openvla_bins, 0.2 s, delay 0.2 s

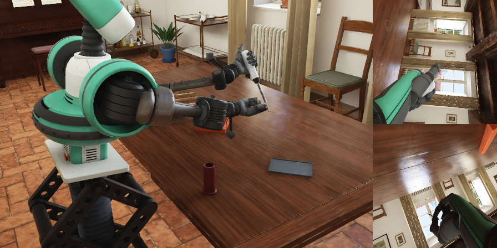R 335 -70 1476, 96 -22 -17, 19 9 98, 0, tips 18 41 106, 19 53 107, 7 45 63, -10 43 56, -22 41 51. L 291 -307 1486, 78 -60 -19, -19 7 -98, 0, tips 69 -94 79, 21 -34 76, 5 -28 65, -11 -27 61, -26 -30 66. Base. Camera 706, -4 -91 -41

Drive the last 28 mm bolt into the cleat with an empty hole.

130 126 126 128 128 128 0 128 128 128 128 128 128 128 128 128 128 128 128 128 128 128 128 128 128 128 128 128 0 128 128 128 128 128 128 128 128 128 128 128 128 128 128 128 128 128 128
